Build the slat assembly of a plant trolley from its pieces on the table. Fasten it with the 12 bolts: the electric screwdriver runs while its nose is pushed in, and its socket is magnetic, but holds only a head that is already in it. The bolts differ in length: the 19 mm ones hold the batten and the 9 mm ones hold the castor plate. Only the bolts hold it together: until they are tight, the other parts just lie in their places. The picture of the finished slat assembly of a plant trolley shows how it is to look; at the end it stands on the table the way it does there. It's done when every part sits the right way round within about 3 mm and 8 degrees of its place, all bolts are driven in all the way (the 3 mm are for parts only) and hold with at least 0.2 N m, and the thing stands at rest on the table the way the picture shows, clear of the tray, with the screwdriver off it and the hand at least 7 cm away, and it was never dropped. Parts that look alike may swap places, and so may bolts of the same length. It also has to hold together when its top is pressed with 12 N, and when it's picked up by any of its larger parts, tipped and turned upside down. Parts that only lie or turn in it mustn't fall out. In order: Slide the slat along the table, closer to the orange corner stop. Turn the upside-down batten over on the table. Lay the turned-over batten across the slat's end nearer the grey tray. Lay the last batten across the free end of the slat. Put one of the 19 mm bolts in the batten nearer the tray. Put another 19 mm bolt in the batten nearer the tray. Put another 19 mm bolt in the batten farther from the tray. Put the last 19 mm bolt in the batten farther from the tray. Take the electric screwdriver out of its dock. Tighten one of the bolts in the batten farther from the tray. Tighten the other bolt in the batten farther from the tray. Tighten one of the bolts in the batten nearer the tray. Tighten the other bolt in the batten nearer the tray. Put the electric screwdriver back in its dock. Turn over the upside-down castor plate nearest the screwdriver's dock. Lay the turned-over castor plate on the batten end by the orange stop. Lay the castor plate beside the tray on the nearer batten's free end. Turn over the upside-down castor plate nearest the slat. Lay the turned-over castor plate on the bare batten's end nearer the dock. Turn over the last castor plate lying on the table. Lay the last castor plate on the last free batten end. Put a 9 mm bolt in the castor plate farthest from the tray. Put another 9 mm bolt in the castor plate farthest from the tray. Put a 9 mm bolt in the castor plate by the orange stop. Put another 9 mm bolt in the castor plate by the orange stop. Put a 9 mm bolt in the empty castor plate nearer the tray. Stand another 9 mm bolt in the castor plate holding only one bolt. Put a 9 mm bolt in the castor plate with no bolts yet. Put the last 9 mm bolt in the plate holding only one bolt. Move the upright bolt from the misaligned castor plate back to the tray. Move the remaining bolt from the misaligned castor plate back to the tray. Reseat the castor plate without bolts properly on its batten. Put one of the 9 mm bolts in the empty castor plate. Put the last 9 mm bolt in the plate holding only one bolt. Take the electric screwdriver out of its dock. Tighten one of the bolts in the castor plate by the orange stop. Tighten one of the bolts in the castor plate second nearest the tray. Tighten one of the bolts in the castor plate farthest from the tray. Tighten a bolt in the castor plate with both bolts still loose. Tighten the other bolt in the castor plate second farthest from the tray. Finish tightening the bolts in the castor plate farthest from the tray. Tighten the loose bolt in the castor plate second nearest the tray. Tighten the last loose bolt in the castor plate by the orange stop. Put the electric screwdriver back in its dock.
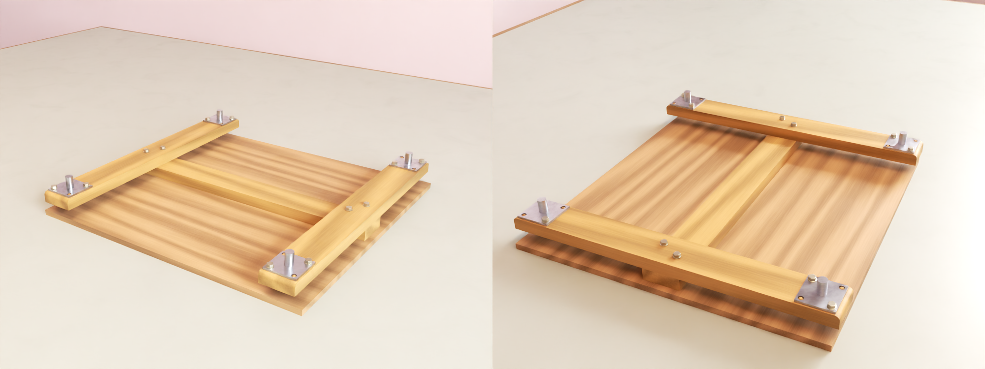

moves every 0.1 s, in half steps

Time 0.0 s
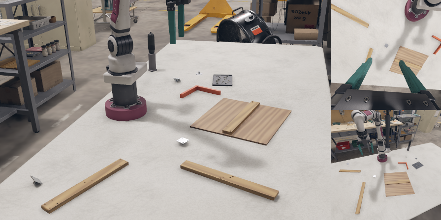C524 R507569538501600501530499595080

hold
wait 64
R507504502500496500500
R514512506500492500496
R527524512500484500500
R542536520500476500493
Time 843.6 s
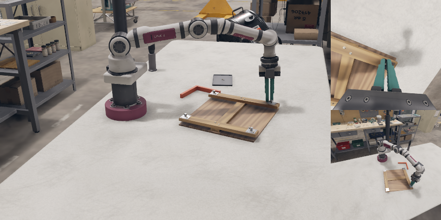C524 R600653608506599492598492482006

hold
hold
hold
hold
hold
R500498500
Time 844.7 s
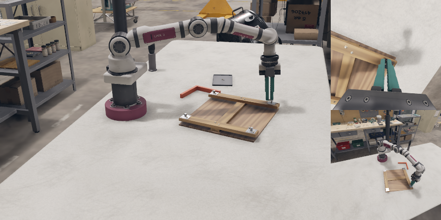C524 R600651608506600492598492482006

R500480500
R499480498
R499484498
R500490500
hold
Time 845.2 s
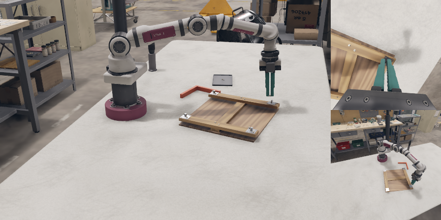C524 R600647608506600492598492482006

R500498500
hold
hold
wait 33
R501500502
R497494511500498500500
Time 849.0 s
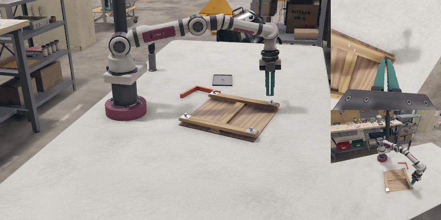C524 R600647608506600492598492482006

R495490523500496500500
R490482541501494502500
R487478559501490502500
R484476574501488502500
R479478586499486503500
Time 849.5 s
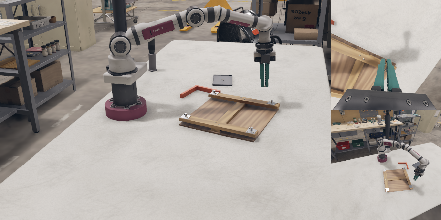C524 R597642623506600492599493490006

R474484592499486503500
R471488593501484504500
R469494594503484503500
R470496591501484504500
R468498592501486502500
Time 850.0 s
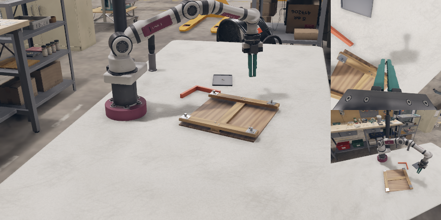C524 R588639647505600492600495505006

R466500592501486502500
R464504591501484502500
R463508587501484504500
R460510586501486504500
R459514582503486501500
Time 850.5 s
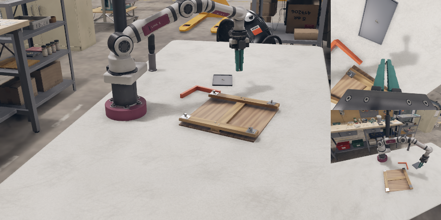C524 R578641671504600493598497518006

R458520580503484501500
R458526580501484504500
R459528582501486504500
R458530580501486502500
R460536573501486502500
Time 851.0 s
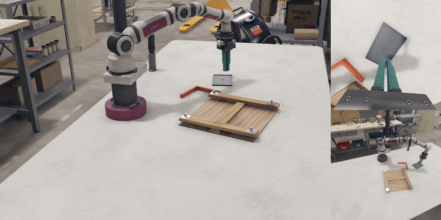C524 R566648692503600493595499532006

R465540563503488501500
R475538546503492501500
R484534528502494499500
R492528515
R497520505
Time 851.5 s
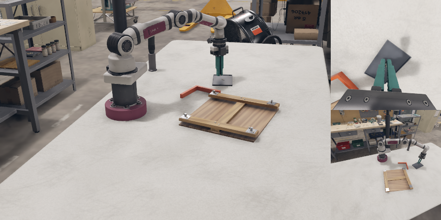C524 R561657701503600494593499537006

R501516502
R501514502
R499510503
R498508501
R500506500
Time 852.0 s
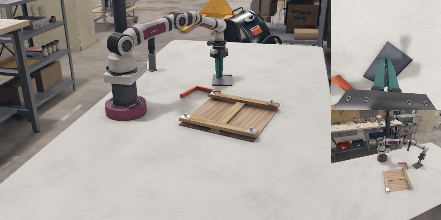C524 R560660701503600494593499537006

hold
hold
R499502498
hold
hold
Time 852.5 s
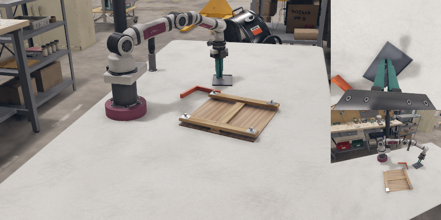C524 R561660701503600494593499537006

hold
R500502500500500500515
R500502500500500500507
hold
hold
hold
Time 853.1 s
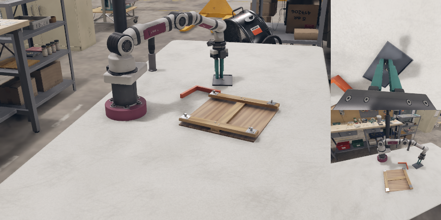C524 R561660701503600494593499537013

hold
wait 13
R500498500
R502494499
R504488499
R503478497
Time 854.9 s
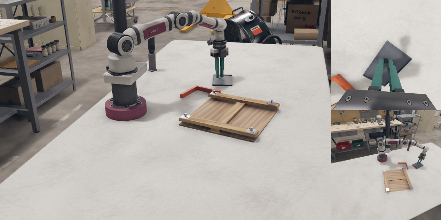C524 R561658701503600494593499537013

R505470490498498501504
R514460477
R522454464497496499508
R532454448497494499500
R538456434496492499506
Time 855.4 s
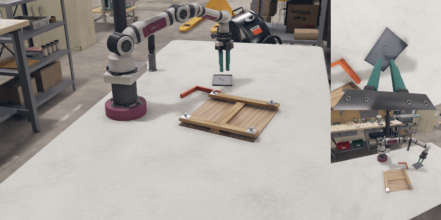C524 R567647692504600493591499541029

R541458424496492499500
R542462420495492497506
R539468418495492497500
R539472417495490497506
R538476415495490497500
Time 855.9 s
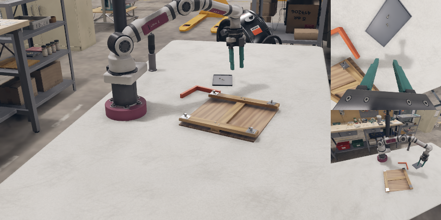C524 R578638670507599491587498548041

R537480411495490497504
R539484410493490498500
R539488410493492498500
R536492409495492497500
R534498408495490497500
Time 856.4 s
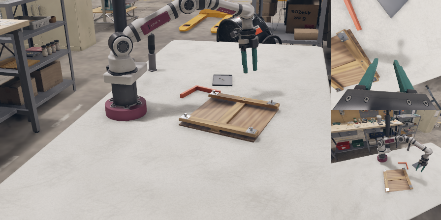C524 R589635646510599488583498556045

R531504406495490497500
R531510406495490497500
R529514407494492495500
R529518407494492495500
R528524409495490497500
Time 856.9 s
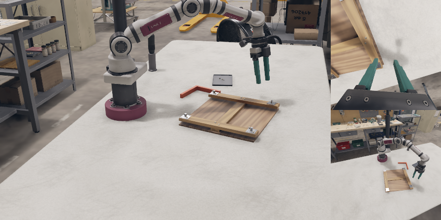C524 R597638621514598485578498563045

R525528414495492497500
R520532423495492497500
R514532437495494497500
R510528457497496497500
R507520475
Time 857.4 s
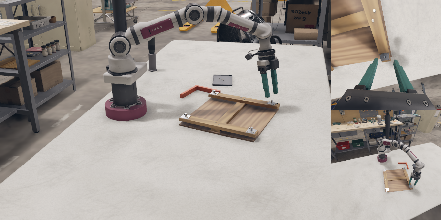C524 R602646605517597483574499567045

R503510489
hold
R500500500
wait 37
R500500500500500500495
R500502500499500503500
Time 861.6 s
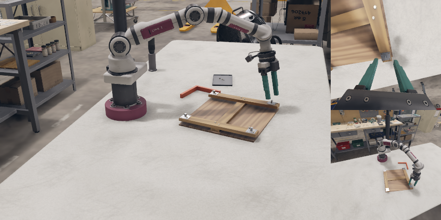C524 R602647604517597483574499567044

R500504500497500503482
R500508500495500506500
R498510501494500506491
R497512499495500506500
R498512501497500503500
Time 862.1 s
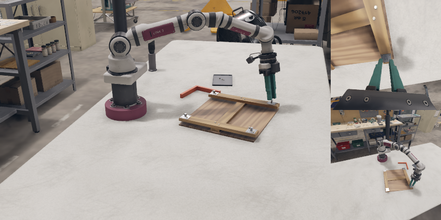C524 R601649604512597479574505567018

R502512499
R503512501498500501500
R502510499
R500508500
R500506500
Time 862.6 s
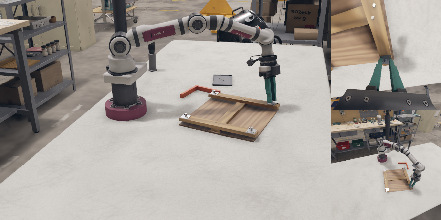C524 R602652604512597478574506567018

hold
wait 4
R499500498500500500481
hold
R500500500
hold
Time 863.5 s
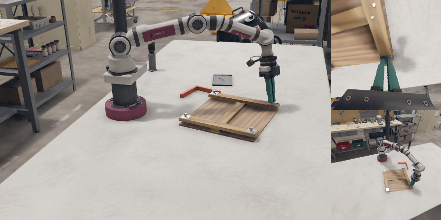C524 R602652603512597478574506567007

hold
hold
hold
hold
hold
hold
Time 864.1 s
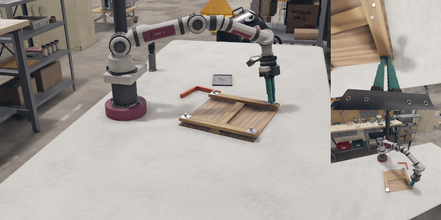C524 R602652604512597478574506567006

hold
hold
R500498500
R500496500
R500486500502498499500
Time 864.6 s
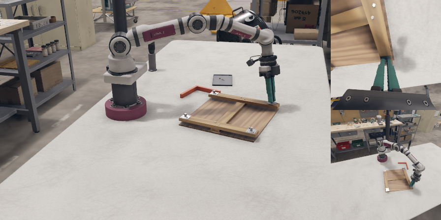C524 R602652604512597478574506567006

R503472497504494499500
R507464496507490496500
R509464495508486493500
R507474496506488494500
R503488497
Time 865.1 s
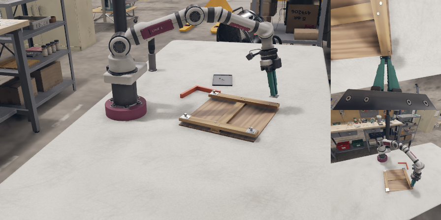C524 R603644603518597485567499574006

hold
hold
hold
hold
hold
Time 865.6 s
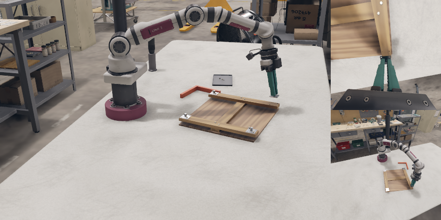C524 R603644602518597485567499574006

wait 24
R502506499
R502514499
R500522500
R498526501
R500524500
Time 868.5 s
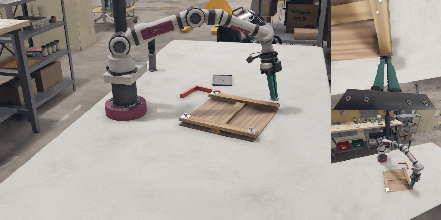C524 R603648602518597485567500574006

R501518502
R501514502
R500512500
R500508500
R500506500500502500500
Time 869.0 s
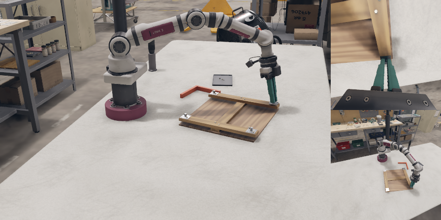C524 R603652603518597485567499574006

R500504500
R502504499
hold
R500502500
hold
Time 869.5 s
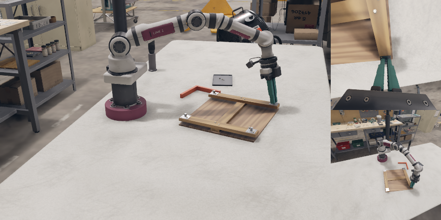C524 R604653603518597485568499573006

hold
hold
hold
R500502500500500500537
hold
